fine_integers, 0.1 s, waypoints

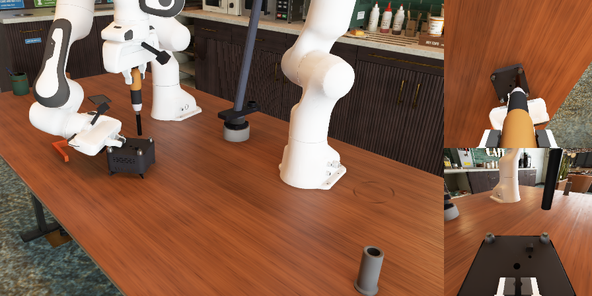R 451 -55 854, -59 77 -25, 79 61 0, 5. L 431 36 1073, 1 -3 -100, 92 39 0, 34. Camera 975 980 1368, -61 -66 -43, -74 67 1
45055,-5489,85449,-8244,-16837,-6393,546,43066,3557,107344,17261,25930,-313,3409

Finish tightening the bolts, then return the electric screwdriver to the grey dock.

44964,-5569,84871,-8301,-16890,-6341,773,43550,3934,107244,17274,26003,-177,2868
